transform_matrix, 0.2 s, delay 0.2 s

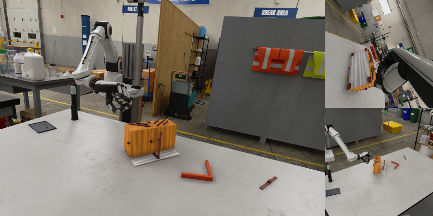R 494 561 195, 17 66 -73, -65 63 42, 0, tips 25 55 155, 26 76 157, 9 62 100, -14 58 90, -30 57 81. Base. Camera 1133 1188 503, -81 -51 -30, -55 83 10
matrix: -0.740 -0.652 0.167 0.494 -0.405 0.630 0.663 0.561 -0.537 0.423 -0.730 0.195; gripper: 0.000; thumb: 0.025 0.055 0.155; index: 0.026 0.076 0.157; middle: 0.009 0.062 0.100; ring: -0.014 0.058 0.090; little: -0.030 0.057 0.081
base: 0.000 0.000 0.000

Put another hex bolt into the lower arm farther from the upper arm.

matrix: -0.555 -0.820 0.139 0.480 -0.636 0.526 0.565 0.590 -0.536 0.225 -0.814 0.187; thumb: 0.025 0.057 0.154; index: 0.026 0.076 0.156; little: -0.030 0.056 0.081
